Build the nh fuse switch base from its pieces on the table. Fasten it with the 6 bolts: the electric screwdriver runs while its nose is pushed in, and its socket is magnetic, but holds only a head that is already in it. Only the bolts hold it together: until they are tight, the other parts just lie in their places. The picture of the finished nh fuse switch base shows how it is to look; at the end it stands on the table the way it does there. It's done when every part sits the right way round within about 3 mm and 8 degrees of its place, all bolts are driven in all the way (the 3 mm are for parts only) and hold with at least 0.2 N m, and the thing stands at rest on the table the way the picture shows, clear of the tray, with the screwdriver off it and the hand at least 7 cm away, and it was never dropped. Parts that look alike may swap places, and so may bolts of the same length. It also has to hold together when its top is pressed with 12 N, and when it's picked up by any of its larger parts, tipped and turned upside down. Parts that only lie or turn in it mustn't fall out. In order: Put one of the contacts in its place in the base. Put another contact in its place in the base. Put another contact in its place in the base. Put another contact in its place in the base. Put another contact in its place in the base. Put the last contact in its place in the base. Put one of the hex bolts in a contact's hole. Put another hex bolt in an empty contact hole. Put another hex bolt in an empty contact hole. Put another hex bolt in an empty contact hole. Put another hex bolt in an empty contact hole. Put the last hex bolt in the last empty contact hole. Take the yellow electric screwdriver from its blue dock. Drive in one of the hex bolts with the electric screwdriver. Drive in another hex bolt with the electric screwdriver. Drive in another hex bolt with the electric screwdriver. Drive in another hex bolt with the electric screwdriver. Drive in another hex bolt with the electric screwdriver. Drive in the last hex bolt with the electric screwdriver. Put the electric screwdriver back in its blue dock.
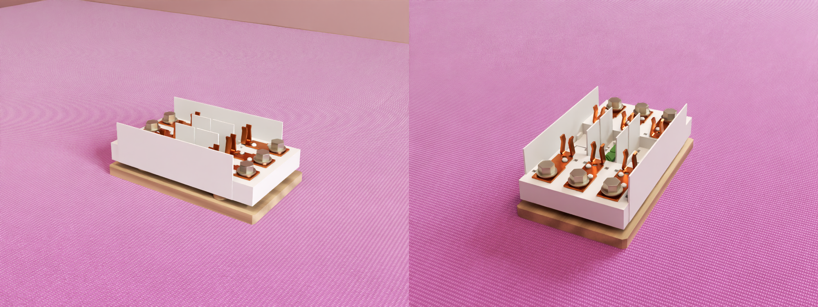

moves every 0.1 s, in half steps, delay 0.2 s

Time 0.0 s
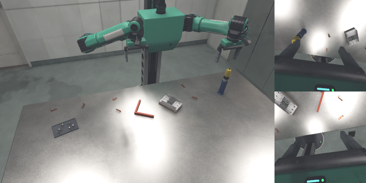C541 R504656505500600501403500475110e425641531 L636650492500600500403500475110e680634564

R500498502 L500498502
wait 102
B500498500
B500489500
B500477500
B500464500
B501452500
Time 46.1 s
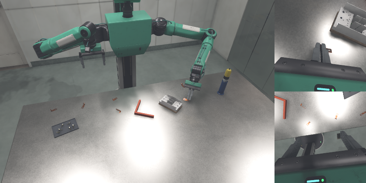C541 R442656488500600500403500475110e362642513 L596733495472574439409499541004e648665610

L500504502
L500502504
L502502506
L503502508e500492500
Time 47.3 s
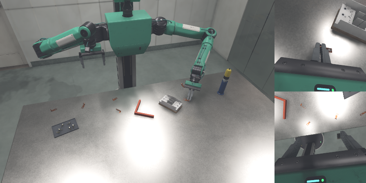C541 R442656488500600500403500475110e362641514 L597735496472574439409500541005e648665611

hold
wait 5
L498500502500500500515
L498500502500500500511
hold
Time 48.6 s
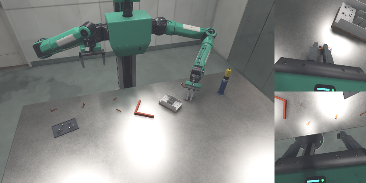C541 R442656488500600501403500475110e362641514 L597735497473574439409500541015e648665611

L496478500531500486500
L496482498545500479500
L496486496554500475500
L496490498556500476500
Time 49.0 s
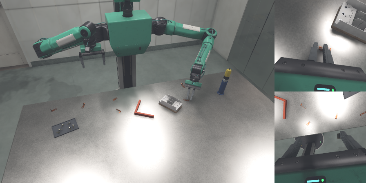C541 R442656488500600500403500475110e362641514 L597732497477582448409500541015e647664607

L498492498552500477500
L498494500545500481500
L498494500533500484500e473488428
L498496502521500489500
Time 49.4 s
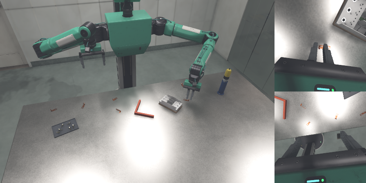C541 R442656488500600501403500475110e362641514 L597731496492598483409499541015e643662588

L500496502510500495500
hold
hold
hold
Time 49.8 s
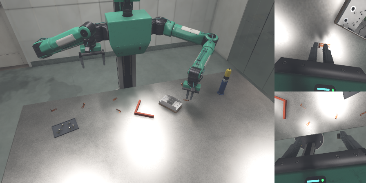C541 R442656488500600500403500475110e362641514 L596730496499600500409500541015e639661578

hold
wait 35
L500504504
L502510506
L503516510500502500500
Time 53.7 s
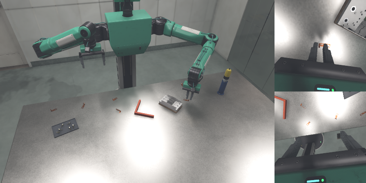C541 R442656488500600500403500475110e362641514 L596730496500600500409500541015e639661577

L503520510
L503520510500502500500
L503516508
L504510506498502500500
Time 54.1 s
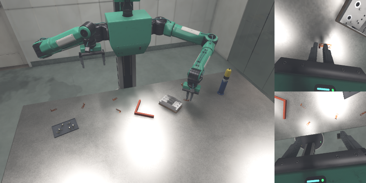C541 R442656488500600500403500475110e362641514 L597734497499600500409499542015e639662578

L502506506
hold
L500500502
L500498500500500500495
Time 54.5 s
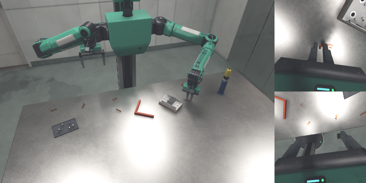C541 R442656488500600500403500475110e362641514 L598736498500600500410500543015e640663580

hold
L500498502500500500497
hold
L500498502500500500497
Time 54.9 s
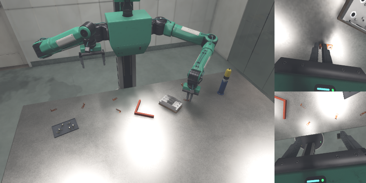C541 R442656488500600501403500475110e362641514 L598736498500600500410500543005e640663580

hold
hold
L500498502500500500505
hold
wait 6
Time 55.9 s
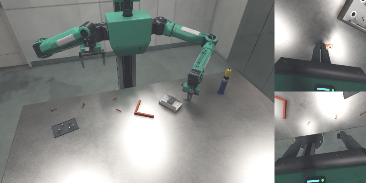C541 R442656488500600500403500475110e362641514 L598736498499600500410500543004e640663580

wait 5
L498492502
L496484502
L488466501500502500500
L474452500500506500500
L446438498500512500500
L418434497500518500500e483478457
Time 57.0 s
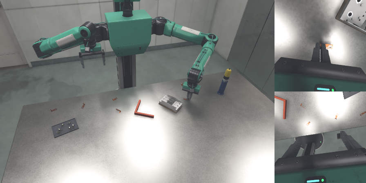C541 R442656488500600501403500475110e362641514 L596732498499600500410500544004e640661579

L400444496500520500500
L394462495500520500500
L394484495500520500500
L408500494500516500500e462504441
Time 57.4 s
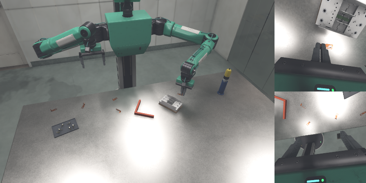C541 R442656488500600501403500475110e362641514 L579720497500600500416500555004e635658569

L440514498500510500500
L472520500500504502500
L494514502500502502500
L500504502
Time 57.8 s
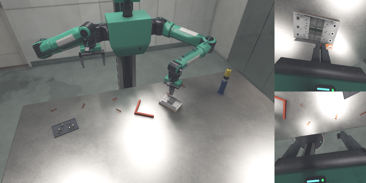C541 R442656488500600501403500475110e362641514 L563720496500600500422500562004e630659561

hold
hold
hold
hold
hold
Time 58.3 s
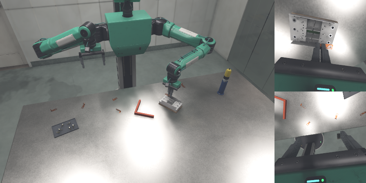C541 R442656488500600500403500475110e362641514 L562722496499600500422500563004e629660561

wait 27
L500504502
L502508502
L502510502
L502510502
L500512502
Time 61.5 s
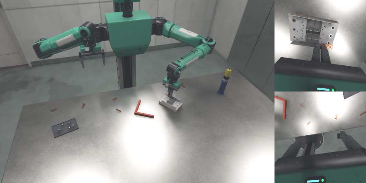C541 R442656488500600501403500475110e362641514 L562723496499600500422500563004e629660561

L500512504
L500510502
L500508502
L500508502
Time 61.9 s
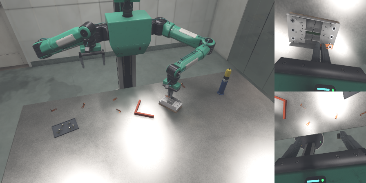C541 R442656488500600501403500475110e362641514 L562726496499600500422500563004e629662561

L500506502
L500504502
L500502502
L502504502
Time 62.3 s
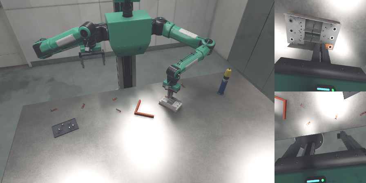C541 R442656488500600501403500475110e362641514 L562728496499600500422500563004e629663561

hold
L502504504
L500504504
hold
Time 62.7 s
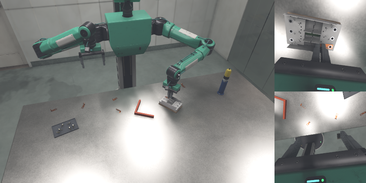C541 R442656488500600501403500475110e362641514 L562729496499600500422500563004e629663561

L500504502
hold
L500504502500498500500
L500498502500500500500
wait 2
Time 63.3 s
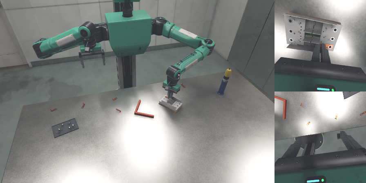C541 R442656488500600500403500475110e362641514 L562729496500600500422500563004e629663561

hold
hold
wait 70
L500500502500500500515
L500500502500498500507
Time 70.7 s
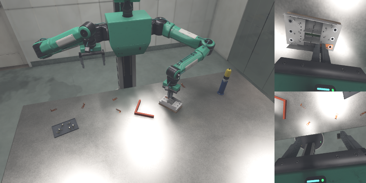C541 R442656488500600501403500475110e362641514 L562729496500600500422500563004e629663561

hold
L500498502500500500495
hold
L500498502500500500497
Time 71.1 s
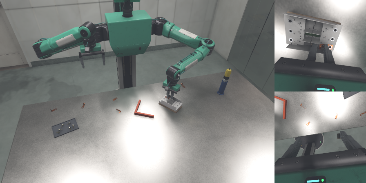C541 R442656488500600501403500475110e362641514 L562729496500600500422500562014e629663561

L502496502
L502492502
L500486502
L500478502
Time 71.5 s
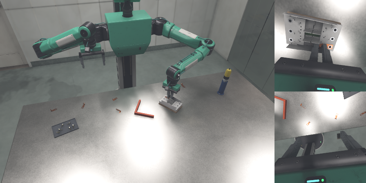C541 R442656488500600501403500475110e362641514 L562729496500600500422500562011e629663561

L500470502
L502464504
L507466512500502500500
L524474538500508500500
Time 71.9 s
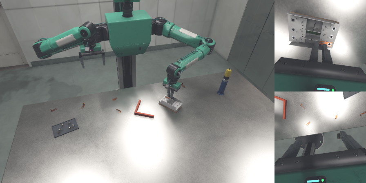C541 R442656488500600501403500475110e362641514 L562724496500600500422500562011e629662561

L540488565500516500505
L553502584500518500500
L558512592500520500500
L558516594500520500500e546492597
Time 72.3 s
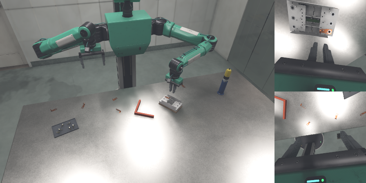C541 R442656488500600501403500475110e362641514 L568720505500600500427500568016e634659568

L558516596500522500500
L558514596502522500500
L558516594502520500500
L554518588502518500500
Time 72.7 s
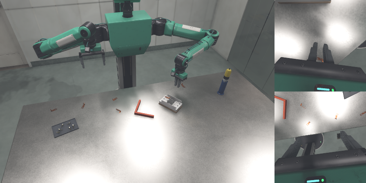C541 R442656488500600501403500475110e362641513 L582724527499600499440500580016e646658594

L547520577500518500500
L533522552500512500500
L516522527500506500500
L505512508
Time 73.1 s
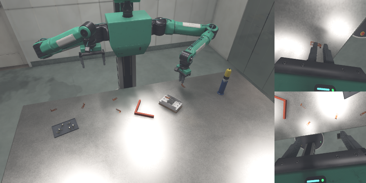C541 R442656488500600500403500475110e362641513 L591727542499600499449500586016e649656611

L500504502
hold
hold
L500498502
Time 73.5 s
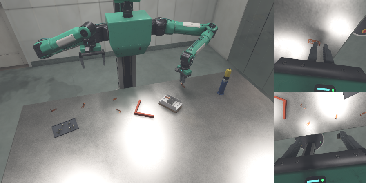C541 R442656488500600501403500475110e362641513 L592730543499600500450500587016e649657616

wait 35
L500506502
L504516502500500498503
L506522502
L504524502502500498496
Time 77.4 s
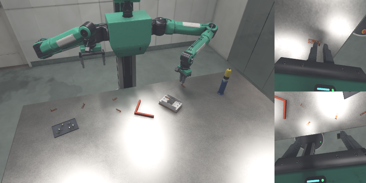C541 R442656488500600500403500475110e362641513 L592730543499600500450500587016e649657616

L504520502
L502512502500500500500
hold
hold
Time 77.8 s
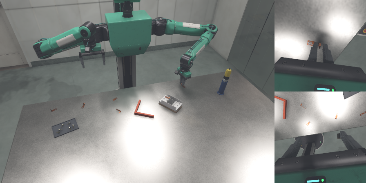C541 R442656488500600501403500475110e362641513 L594736544500600501450499587015e649658615

L500498502500500500495
hold
L500498502500500500497
hold
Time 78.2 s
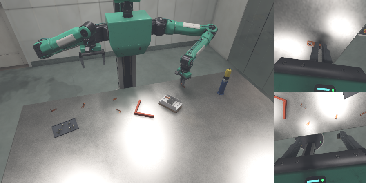C541 R442656488500600500403500475110e362641513 L593736544500600501450499587010e649658615

L498498502498500500497
hold
L500500500500500500500
L500500500500500500505
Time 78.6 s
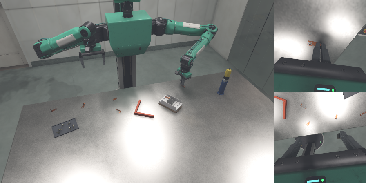C541 R442656488500600500403500475110e362641513 L593736544500600500450500587004e649658615

hold
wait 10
L500496502
L500492502
L498482496
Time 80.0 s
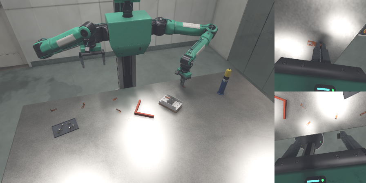C541 R442656488500600500403500475110e362641513 L593736544500600500450500587004e649658615

L493470484500498500500e499490478
L484462463500492500500
L472462432500486500500
L464468409500484500500
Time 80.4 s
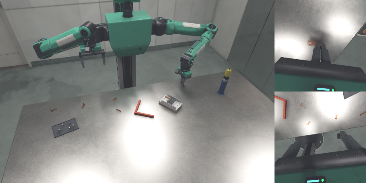C541 R442656488500600500403500475110e362641513 L593733542500600500450500586004e649657614

L460472399500482498500
L460476401500482500500
L460476399498480500500
L462476399498480500500
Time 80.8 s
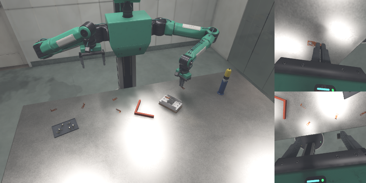C541 R442656488500600501403500475110e362642513 L587726525500600501440500580004e646658595

L462478401498482500500
L462482403498482500500e452496409
L464486407498482500500
L471494426498486500500
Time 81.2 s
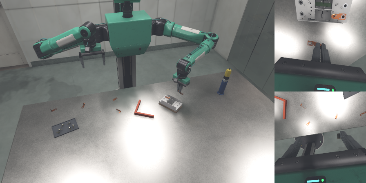C541 R442656488500600500403500475110e362642513 L579722504500600501430500571004e638659575

L483508457498492500500
L495514484
hold
L500502502500500500500
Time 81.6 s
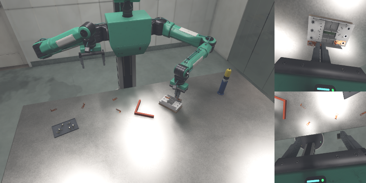C541 R442656488500600501403500475110e362641514 L572721488500600501423500564004e630659561

hold
hold
hold
hold
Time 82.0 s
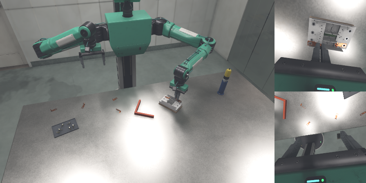C541 R442656488500600500403500475110e362641514 L572722487500600500423500563004e629660561

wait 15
L500500502
L500504504
L500508504500502500500
L500510504
L500510502
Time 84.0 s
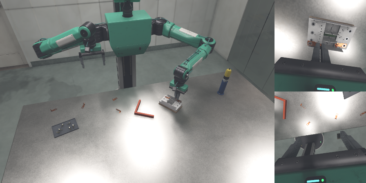C541 R442656488500600501403500475110e362641514 L572723488500600500423500564004e629660561

L500510502
L500510502
L500510502
L500510502
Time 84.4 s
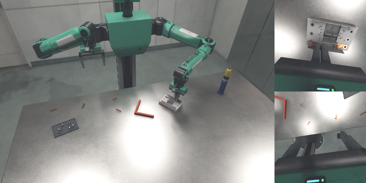C541 R442656488500600501403500475110e362641514 L572726488500600501423500564004e629661561

L500508502
L500504502
L500504502
L500504502
